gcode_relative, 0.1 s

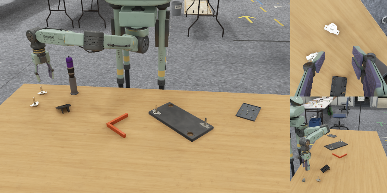R 417 -509 126, 0 1 -100, -71 71 1, 60. Base. Camera 1741 213 788, -86 -10 -50, -11 99 -1

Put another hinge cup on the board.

G91 G1 X-7.5 Y-11.0 Z-0.6
